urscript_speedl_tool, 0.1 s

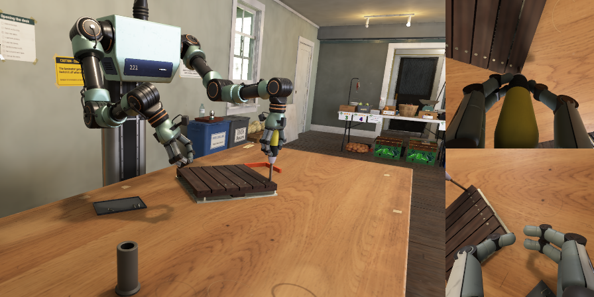R -84 249 925, 60 80 5, -22 23 -95, 11, tips 0 -15 129, 12 14 131, -12 13 130. L 200 249 1145, -2 100 2, 80 0 61, 23, tips 0 20 145, 12 -19 146, -12 -21 146. Base. Camera 1168, 1 21 98, 100 -5 0

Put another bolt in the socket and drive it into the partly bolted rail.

speedl(in_tool([0.000, 0.000, 0.000, 0.00, 0.00, 0.00]), a=5) # right
rq_move(232) # right
set_thumb([0.000, 0.000, 0.000]) # right
set_index([0.000, 0.000, 0.000]) # right
set_middle([0.000, 0.000, 0.000]) # right
speedl(in_tool([0.000, 0.000, 0.000, 0.00, 0.00, 0.00]), a=5) # left
rq_move(239) # left
set_thumb([0.000, 0.000, 0.000]) # left
set_index([0.000, 0.000, 0.000]) # left
set_middle([0.000, 0.000, 0.000]) # left
set_base([0.000, 0.000, 0.00])
